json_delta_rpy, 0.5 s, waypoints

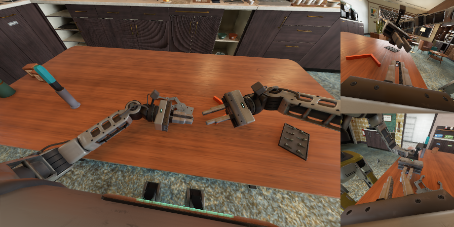R 355 -84 918, -31 92 -24, 87 38 31, 23. L 368 -26 878, -1 -100 -7, -100 1 -1, 11. Base. Head 8 52. Camera 114 10 1227, 61 8 -79, 14 -99 0

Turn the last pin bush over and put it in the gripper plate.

{"right": {"position": {"x": 4.5, "y": 0.0, "z": -30.8}, "rotation": {"roll": 6.2, "pitch": 18.2, "yaw": -16.2}}, "left": {"position": {"x": -7.2, "y": -10.6, "z": 2.8}, "rotation": {"roll": -3.7, "pitch": 1.0, "yaw": 0.6}, "grip": 0.00}, "base": {"forward": -0.1, "left": 0.0, "turn_left": 0.0}, "head": {"pan": 0.0, "tilt": -0.1}}
